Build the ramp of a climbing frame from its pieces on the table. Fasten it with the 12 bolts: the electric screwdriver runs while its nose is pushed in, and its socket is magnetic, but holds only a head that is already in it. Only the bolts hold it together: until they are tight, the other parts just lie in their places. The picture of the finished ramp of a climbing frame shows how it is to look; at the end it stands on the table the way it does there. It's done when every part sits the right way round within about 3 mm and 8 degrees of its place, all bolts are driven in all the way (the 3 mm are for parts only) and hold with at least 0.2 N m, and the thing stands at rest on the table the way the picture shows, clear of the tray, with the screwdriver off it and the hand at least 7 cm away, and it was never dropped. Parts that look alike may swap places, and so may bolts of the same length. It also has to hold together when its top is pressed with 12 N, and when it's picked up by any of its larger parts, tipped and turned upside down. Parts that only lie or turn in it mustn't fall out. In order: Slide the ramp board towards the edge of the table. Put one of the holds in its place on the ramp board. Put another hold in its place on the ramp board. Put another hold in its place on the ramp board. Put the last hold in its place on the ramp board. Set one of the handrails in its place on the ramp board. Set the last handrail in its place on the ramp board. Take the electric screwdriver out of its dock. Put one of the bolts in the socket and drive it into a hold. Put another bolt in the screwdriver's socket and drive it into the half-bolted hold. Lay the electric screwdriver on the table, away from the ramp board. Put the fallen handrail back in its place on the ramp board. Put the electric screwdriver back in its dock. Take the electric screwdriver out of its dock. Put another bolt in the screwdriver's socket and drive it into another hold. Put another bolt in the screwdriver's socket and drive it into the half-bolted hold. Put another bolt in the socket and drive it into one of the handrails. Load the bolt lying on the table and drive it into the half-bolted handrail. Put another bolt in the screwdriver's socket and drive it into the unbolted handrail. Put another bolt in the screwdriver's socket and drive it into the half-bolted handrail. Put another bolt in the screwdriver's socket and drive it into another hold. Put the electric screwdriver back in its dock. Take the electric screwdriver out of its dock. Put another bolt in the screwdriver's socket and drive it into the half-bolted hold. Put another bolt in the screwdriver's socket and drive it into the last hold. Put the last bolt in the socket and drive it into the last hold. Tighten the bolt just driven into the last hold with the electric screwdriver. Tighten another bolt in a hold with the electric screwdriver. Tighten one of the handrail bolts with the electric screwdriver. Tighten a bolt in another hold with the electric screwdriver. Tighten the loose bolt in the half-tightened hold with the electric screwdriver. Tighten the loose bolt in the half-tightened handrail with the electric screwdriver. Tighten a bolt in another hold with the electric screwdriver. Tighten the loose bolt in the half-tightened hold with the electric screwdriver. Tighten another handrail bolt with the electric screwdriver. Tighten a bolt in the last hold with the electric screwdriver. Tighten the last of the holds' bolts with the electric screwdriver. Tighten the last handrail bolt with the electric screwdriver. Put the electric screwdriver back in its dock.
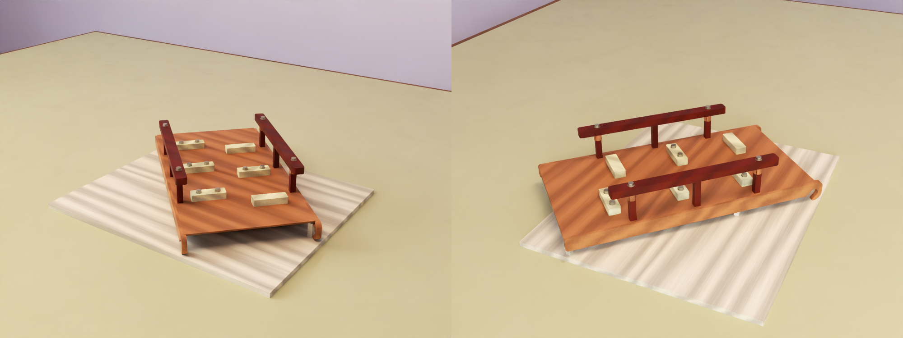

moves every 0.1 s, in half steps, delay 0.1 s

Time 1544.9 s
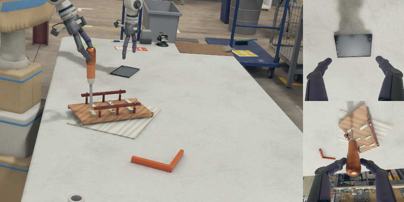C521 R457621671551586497512496599029t500476645i500522646e402540629 L488658818500600499532501595114t500566646i500435647e456566854

hold
hold
hold
hold
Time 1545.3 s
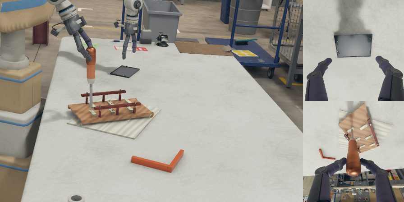C521 R457621671551586497512496599029t500476645i500522646e402540629 L488658818500600499532501595114t500566646i500435647e456566854

hold
hold
hold
hold
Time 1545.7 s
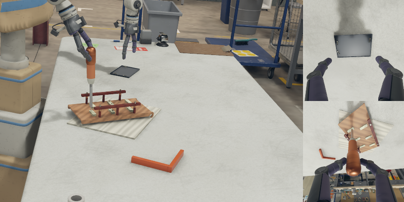C521 R457621671551586497512496599029t500476645i500522646e402540629 L488658818500600499532501595114t500566646i500435647e456566854

hold
hold
hold
hold
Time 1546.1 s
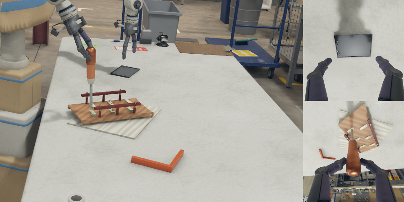C521 R457621671551586497512496599029t500476645i500522646e402540629 L488658818500600499532501595114t500566646i500435647e456566854

hold
hold
hold
hold
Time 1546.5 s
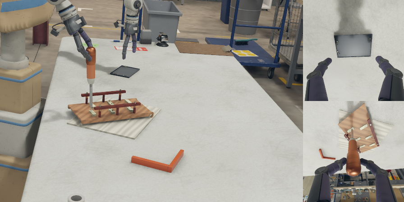C521 R457621671551586497512496599029t500476645i500522646e402540629 L488658818500600499532501595114t500566646i500435647e456566854

hold
hold
Ri500466484
hold
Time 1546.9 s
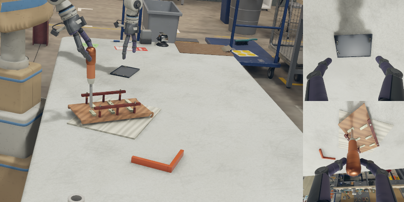C521 R457621671551586497512496599029t500476645i500522646e402540629 L488658818500600499532501595114t500566646i500435647e456566854

hold
hold
hold
hold
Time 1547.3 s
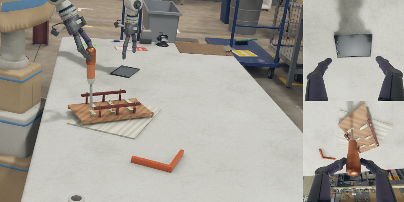C521 R457621671551586497512496599029t500476645i500522646e402540629 L488658818500600499532501595114t500566646i500435647e456566854

hold
hold
hold
hold
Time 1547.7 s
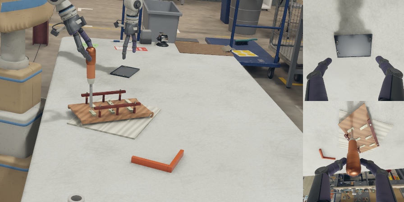C521 R457621671551586497512496599029t500476645i500522646e402540629 L488658818500600499532501595114t500566646i500435647e456566854

hold
hold
hold
hold
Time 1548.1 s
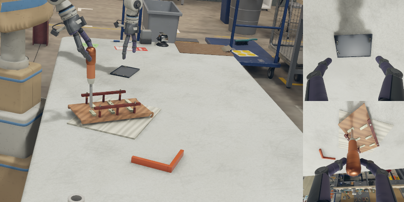C521 R457621671551586497512496599029t500476645i500522646e402540629 L488658818500600499532501595114t500566646i500435647e456566854

hold
hold
hold
R496494501
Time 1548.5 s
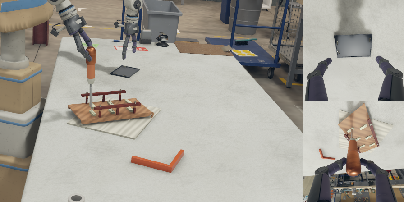C521 R457621671551586497512496599029t500476645i500522646e402540629 L488658818500600499532501595114t500566646i500435647e456566854

R496492501
R498490500
hold
hold
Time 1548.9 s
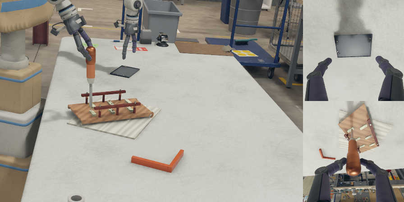C521 R457621671551586497512496599029t500476645i500522646e402539629 L489658818500600499532500595114t500566646i500435647e456566854

R496494501
hold
R496496501
R498500500
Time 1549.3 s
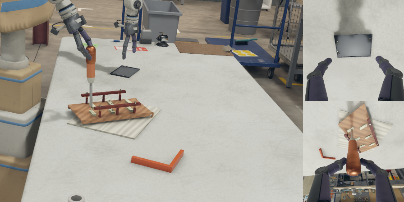C521 R457620671551586497512496599029t500476645i500522646e402539629 L488658818500600499532500595114t500566646i500435647e456566854

hold
R498500500
hold
R496500501
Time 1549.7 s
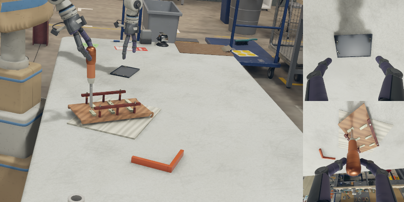C521 R457621671551586497512496599029t500476645i500522646e402540629 L489658818500600499532500595114t500566646i500435647e456566854

hold
hold
R498498498
hold
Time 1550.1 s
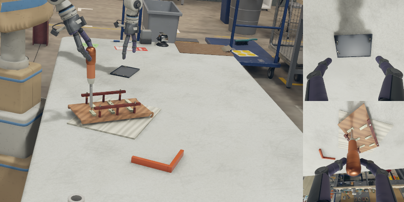C521 R457621671551586497512496599029t500476645i500522646e403540629 L488658818500600499532501595114t500566646i500435647e456566854

hold
hold
hold
hold
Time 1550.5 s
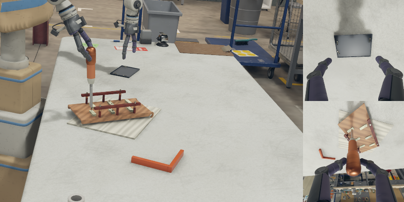C521 R457621671551586497512496599029t500476645i500522646e402540629 L488658818500600499532501595114t500566646i500435647e456566854

hold
hold
hold
hold
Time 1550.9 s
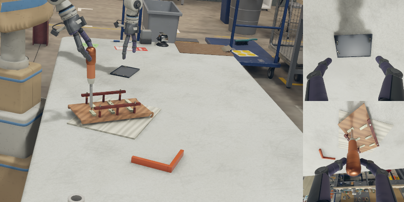C521 R457621671551586497512496599029t500476645i500522646e402540629 L488658818500600499532501595114t500566646i500435647e456566854

hold
hold
hold
hold
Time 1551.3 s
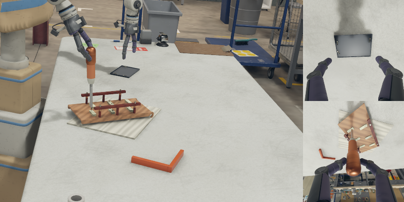C521 R457621671551586497512496599029t500476645i500522646e402540629 L488658818500600499532501595114t500566646i500435647e456566854

hold
hold
hold
hold
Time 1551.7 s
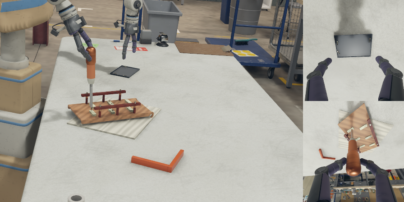C521 R457621671551586497512496599029t500476645i500522646e402540629 L488658818500600499532501595114t500566646i500435647e456566854

hold
hold
hold
hold
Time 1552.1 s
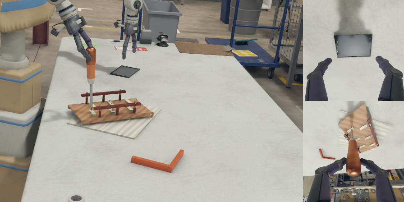C521 R457621671551586497512496599029t500476645i500522646e402540629 L488658818500600499532501595114t500566646i500435647e456566854

hold
hold
hold
hold
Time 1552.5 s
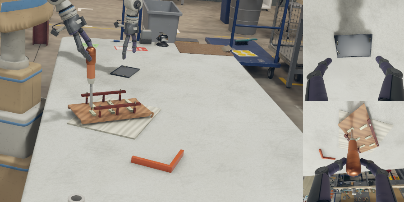C521 R457621671551586497512496599029t500476645i500522646e402540629 L488658818500600499532501595114t500566646i500435647e456566854

hold
hold
hold
hold
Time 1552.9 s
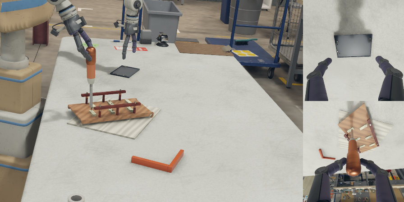C521 R457621671551586497512496599029t500476645i500522646e402540629 L488658818500600499532501595114t500566646i500435647e456566854

hold
hold
hold
hold
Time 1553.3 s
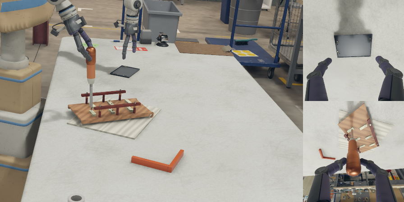C521 R457621671551586497512496599029t500476645i500522646e402540629 L488658818500600499532501595114t500566646i500435647e456566854

hold
hold
hold
hold
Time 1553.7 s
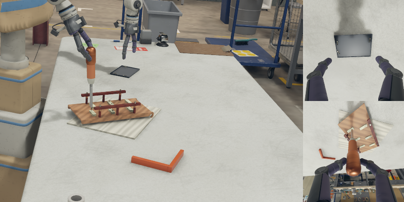C521 R457621671551586497512496599029t500476645i500522646e402540629 L488658818500600499532501595114t500566646i500435647e456566854

R496496499
hold
R498492500
R498490500
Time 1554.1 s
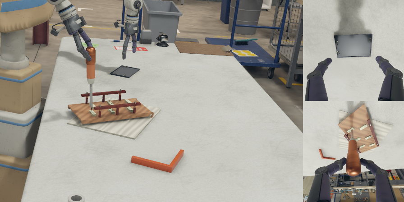C521 R457621671551586497512496599029t500476645i500522646e402540629 L488658818500600499532501595114t500566646i500435647e456566854

R498482500
R496480499
R496484501i500466483
hold
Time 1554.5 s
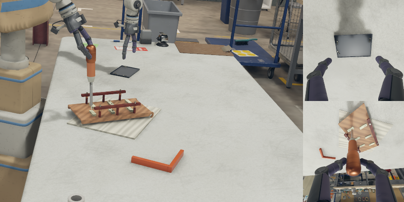C521 R457619671551586497512496599029t500476645i500522646e402538629 L488658818500600499532500595114t500566646i500435647e456566854

hold
hold
hold
hold
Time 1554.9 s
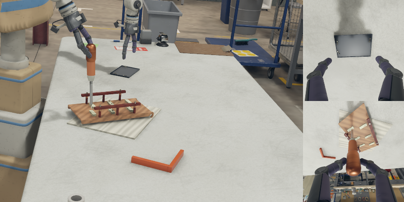C521 R457618671551586497512496599029t500476645i500522646e402538629 L489658818500600499532501595114t500566646i500435647e456566854

hold
hold
hold
hold
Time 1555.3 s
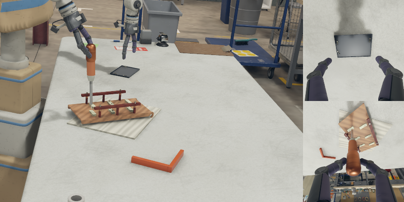C521 R457618671551586497512496599029t500476645i500522646e402538629 L488658818500600499532500595114t500566646i500435647e456566854

hold
hold
hold
hold
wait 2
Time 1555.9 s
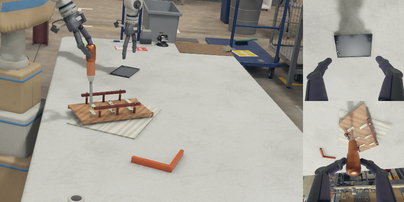C521 R457618671551586497512496599029t500476645i500522646e402538629 L488658818500600499532500595114t500566646i500435647e456566854

hold
hold
hold
hold
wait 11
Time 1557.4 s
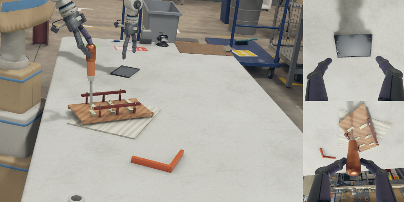C521 R457618671551586497512496599029t500476645i500522646e402538629 L488658818500600499532500595114t500566646i500435647e456566854

hold
hold
hold
hold
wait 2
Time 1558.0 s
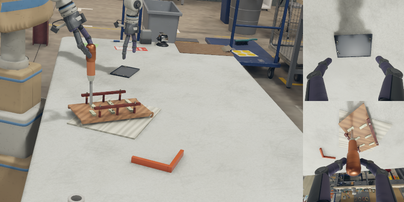C521 R457618671551586497512496599029t500476645i500522646e402538629 L488658818500600499532500595114t500566646i500435647e456566854

R498498500
R498500500
R498502500
R498502500
R498500500
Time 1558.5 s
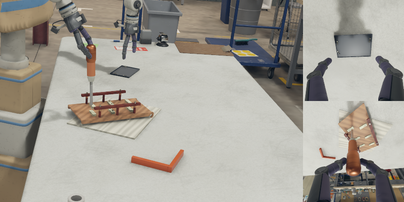C521 R457619671551586497512496599029t500476645i500522646e402539629 L488658818500600499532501595114t500566646i500435647e456566854

R498500500
R498500498
R496502499
Rt500523491
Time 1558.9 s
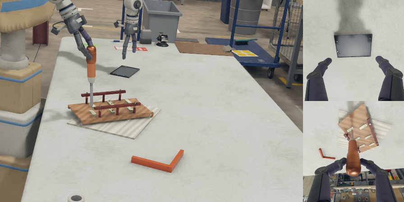C521 R458620671551586497512496599029t500476645i500522646e402539629 L488658818500600499532501595114t500566646i500435647e456566854

R496500501
hold
R498500500
hold
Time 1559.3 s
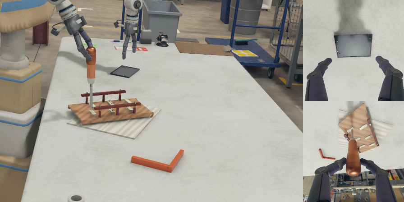C521 R457621671551586497512496599029t500476645i500522646e403540629 L488658818500600499532500595114t500566646i500435647e456566854

hold
hold
hold
hold
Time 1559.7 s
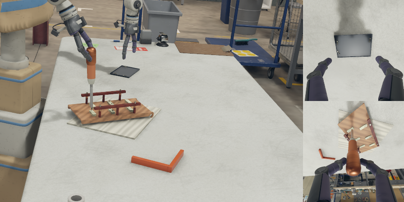C521 R458621671551586497512496599029t500476645i500522646e403540629 L488658818500600499532500595114t500566646i500435647e456566854

hold
hold
hold
hold
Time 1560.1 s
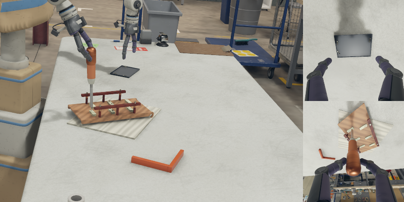C521 R458621671551586497512496599029t500476645i500522646e403540629 L488658818500600499532500595114t500566646i500435647e456566854

hold
hold
hold
hold
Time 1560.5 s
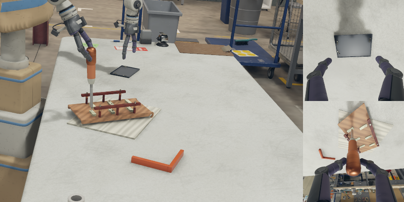C521 R458621671551586497512496599029t500476645i500522646e403540629 L488658818500600499532500595114t500566646i500435647e456566854

hold
hold
hold
hold
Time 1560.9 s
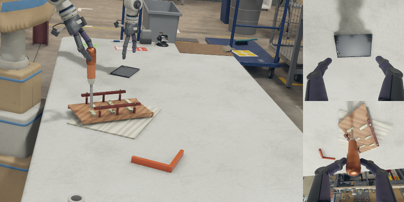C521 R458621671551586497512496599029t500476645i500522646e403540629 L488658818500600499532500595114t500566646i500435647e456566854

hold
hold
hold
hold
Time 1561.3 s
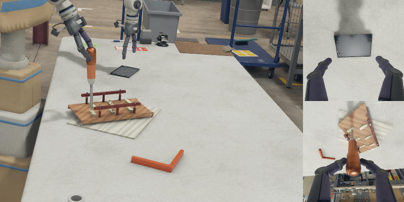C521 R458621671551586497512496599029t500476645i500522646e403540629 L488658818500600499532501595114t500566646i500435647e456566854

hold
hold
hold
hold
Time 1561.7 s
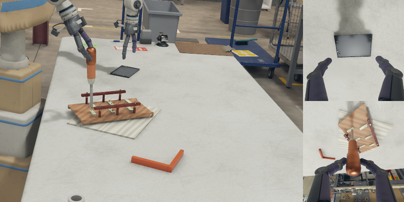C521 R458621671551586497512496599029t500476645i500522646e403540629 L488658818500600499532501595114t500566646i500435647e456566854

hold
hold
hold
hold
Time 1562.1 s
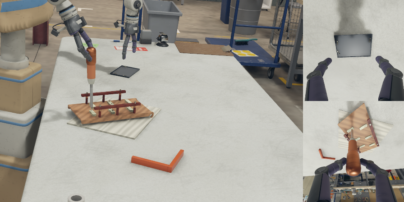C521 R458621671551586497512496599029t500476645i500522646e403540629 L488658818500600499532500595114t500566646i500435647e456566854

hold
hold
hold
hold
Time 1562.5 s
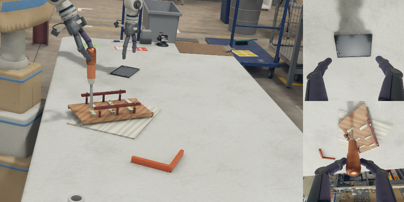C521 R458621671551586497512496599029t500476645i500522646e403540629 L488658818500600499532501595114t500566646i500435647e456566854

hold
hold
hold
hold
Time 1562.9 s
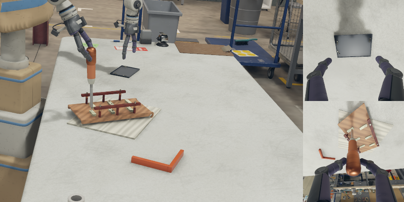C521 R458621671551586497512496599029t500476645i500522646e403540629 L488658818500600499532501595114t500566646i500435647e456566854

hold
hold
R498500498
R496504499
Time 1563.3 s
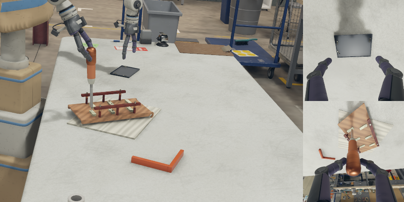C521 R458621671551586497512496599029t500476645i500522646e403540629 L488658818500600499532500595114t500566646i500435647e456566854

R496506501
R496504501
R498502500
R498502500
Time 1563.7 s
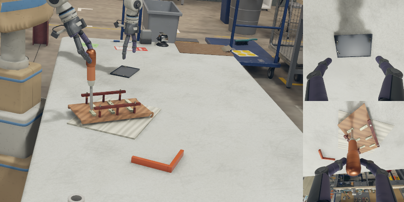C521 R458623671551586497512496599029t500476645i500522646e403541629 L488658818500600499532500595114t500566646i500435647e456566854

R498502500
hold
R496502499
hold
